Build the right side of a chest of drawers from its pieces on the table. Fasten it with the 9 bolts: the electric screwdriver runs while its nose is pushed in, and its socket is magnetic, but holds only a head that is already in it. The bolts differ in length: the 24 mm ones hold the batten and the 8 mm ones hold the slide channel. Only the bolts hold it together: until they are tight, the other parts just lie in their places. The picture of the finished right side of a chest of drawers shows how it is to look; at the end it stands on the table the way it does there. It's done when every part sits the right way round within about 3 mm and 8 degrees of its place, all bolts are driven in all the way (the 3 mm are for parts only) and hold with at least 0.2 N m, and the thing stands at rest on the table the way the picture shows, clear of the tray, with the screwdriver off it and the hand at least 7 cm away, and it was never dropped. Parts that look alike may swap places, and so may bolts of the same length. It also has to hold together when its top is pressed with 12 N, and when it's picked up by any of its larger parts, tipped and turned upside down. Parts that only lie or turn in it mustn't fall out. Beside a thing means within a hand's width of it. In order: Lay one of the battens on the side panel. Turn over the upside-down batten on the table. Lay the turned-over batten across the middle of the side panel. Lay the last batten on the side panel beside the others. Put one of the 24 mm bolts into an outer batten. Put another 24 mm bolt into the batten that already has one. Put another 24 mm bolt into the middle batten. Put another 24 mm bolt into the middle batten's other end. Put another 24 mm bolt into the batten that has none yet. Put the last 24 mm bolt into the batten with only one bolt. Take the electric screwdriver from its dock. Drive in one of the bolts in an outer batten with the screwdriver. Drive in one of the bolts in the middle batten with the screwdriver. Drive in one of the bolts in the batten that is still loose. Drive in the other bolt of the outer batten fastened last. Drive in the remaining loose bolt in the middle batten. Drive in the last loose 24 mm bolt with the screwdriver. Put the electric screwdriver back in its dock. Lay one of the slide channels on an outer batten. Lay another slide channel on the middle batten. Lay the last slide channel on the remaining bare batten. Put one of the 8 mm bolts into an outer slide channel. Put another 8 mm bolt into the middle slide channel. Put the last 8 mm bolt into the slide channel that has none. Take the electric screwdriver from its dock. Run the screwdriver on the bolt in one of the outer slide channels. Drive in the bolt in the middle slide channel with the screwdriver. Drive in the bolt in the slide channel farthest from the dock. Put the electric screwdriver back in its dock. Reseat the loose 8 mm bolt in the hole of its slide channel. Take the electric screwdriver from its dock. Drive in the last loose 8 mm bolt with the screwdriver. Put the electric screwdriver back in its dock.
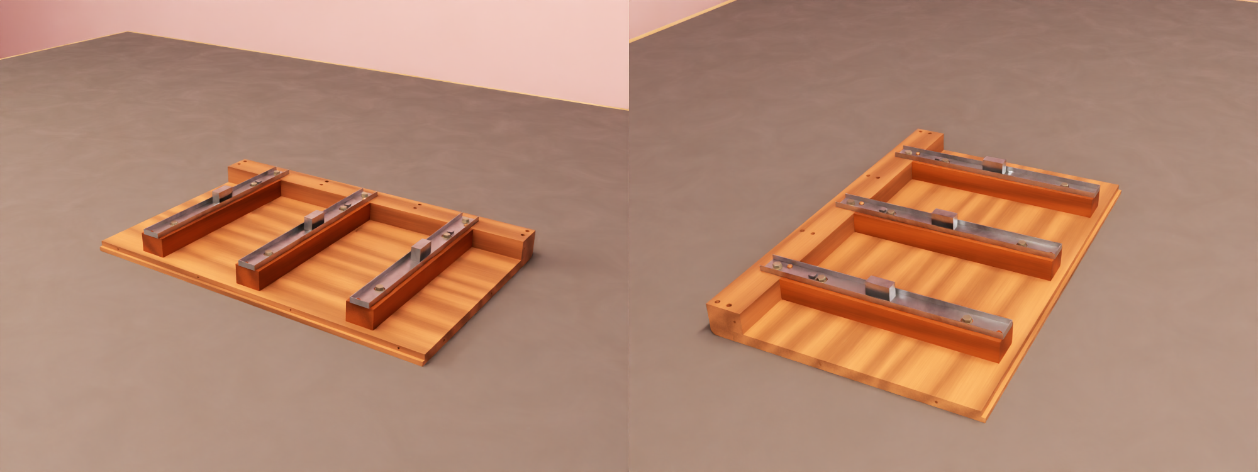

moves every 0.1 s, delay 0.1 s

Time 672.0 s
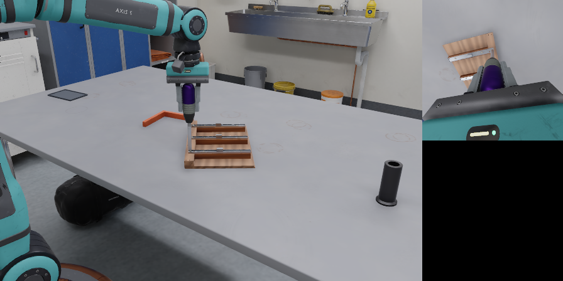C523 R485587513499600499400499500035

R499500499
R499498499
hold
hold
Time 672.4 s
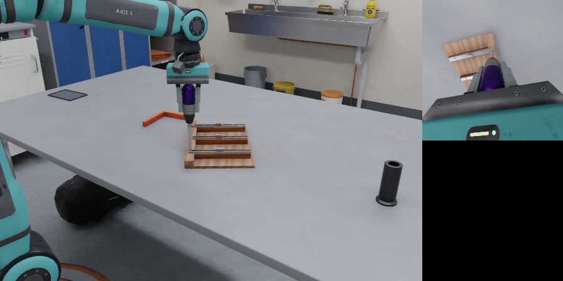C523 R485587513500600499400500500035

hold
hold
hold
hold
R498498499501500498500
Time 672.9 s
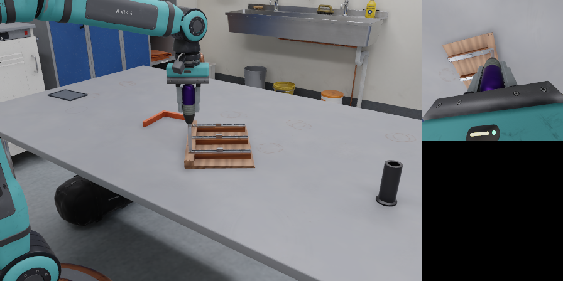C523 R485587513500600499400500500035

R495498498501500496500
R491499498500500492500
R488499498500500489500
R486500499500500486500
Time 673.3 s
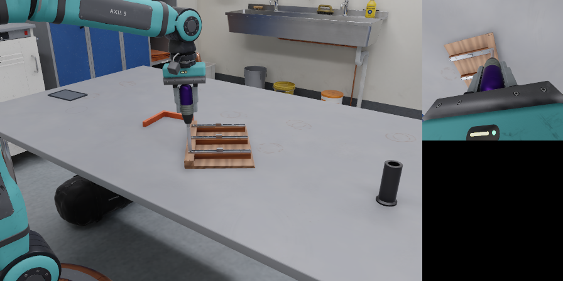C523 R483587513504600500400504500035

R484500500500500485500
R485501500500500486500
R487501500500499488500
R491500499501499492500
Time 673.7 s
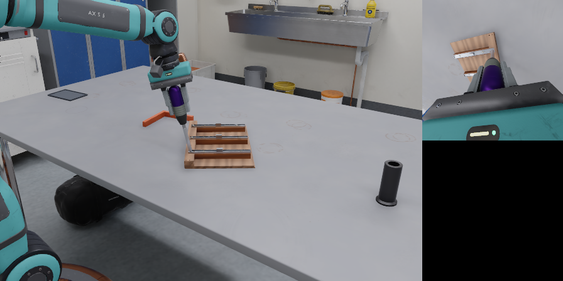C523 R479588513521598499402521500035

hold
hold
hold
hold
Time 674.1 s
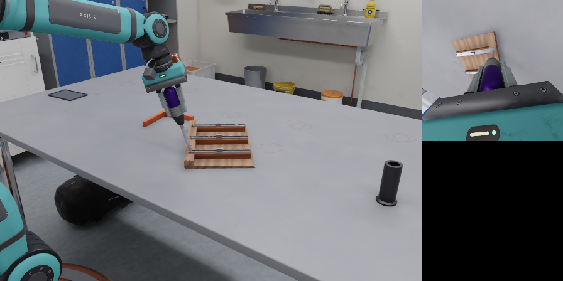C523 R477589513528596500404528499035

hold
hold
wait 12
R497499499500501498500
R494500499499501495500
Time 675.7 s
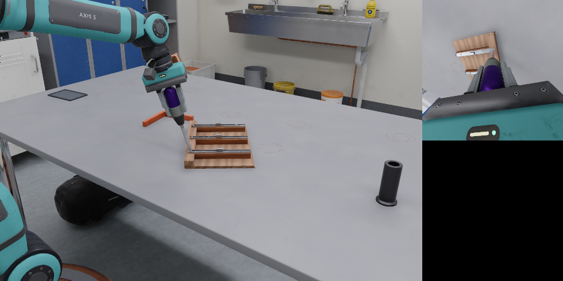C523 R477589513527596500404527499035

R489501499499500491500
R486503499500500488500
R485504499500500486500
R485505499501500485500
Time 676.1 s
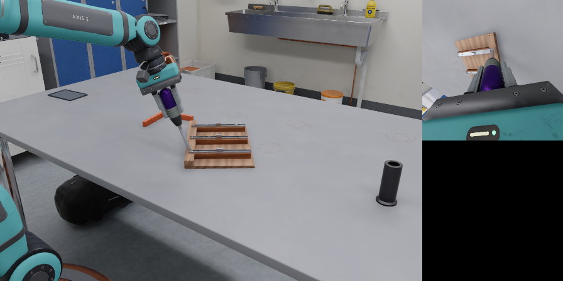C523 R474589513534594499406534500035

R486505499500500486500
R487505498500500487500
R489504498500500490500
R493502499500500492500
